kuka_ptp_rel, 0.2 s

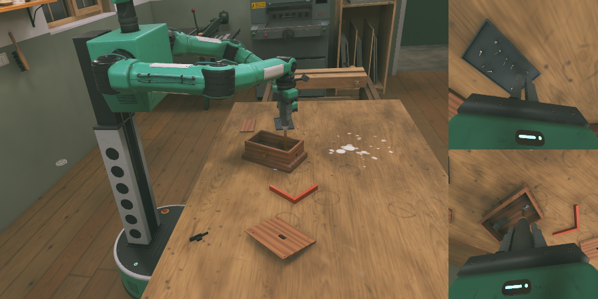R joints 88 10 -97 73 -90 82 23, 655 21 220, 0 0 -100, 65 -76 0, 35. L joints 67 46 -92 75 -101 68 75, 644 365 30, 0 0 -100, 69 -72 0, 8. Torso joints 697. Base. Camera 738 -1306 801, -23 85 -48, 97 21 -10

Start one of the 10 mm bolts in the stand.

R: PTP_REL {A1 -0.32, A2 -0.13, A3 -0.14, A4 -0.33, A5 -0.20, A6 -0.28, A7 -0.16}
R: GRIP(0.3)
L: GRIP(9.1)
